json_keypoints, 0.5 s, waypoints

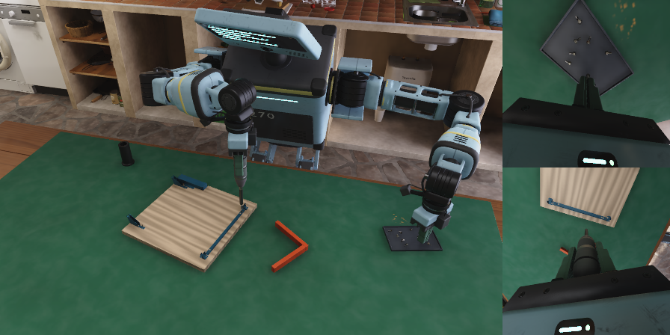R 515 -9 252, 0 -1 -100, -97 -26 0, 35. L 430 513 33, 0 0 -100, -76 65 0, 2. Base. Camera 1317 261 889, -76 -23 -60, -27 96 -1
{"right": {"points": [514.6, -7.8, 371.7, 541.2, -1.6, 251.7, 488.1, -15.8, 251.8]}, "left": {"points": [429.9, 512.9, 153.3, 422.1, 520.2, 33.3, 438.7, 506.2, 33.4]}, "base": [0.0, 0.0, 0.000]}

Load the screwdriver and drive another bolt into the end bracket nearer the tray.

{"right": {"points": [514.4, -7.9, 372.9, 536.3, -2.9, 252.8, 492.6, -14.5, 252.9]}, "left": {"points": [430.1, 512.9, 166.2, 422.6, 519.7, 46.2, 437.9, 506.8, 46.2]}}
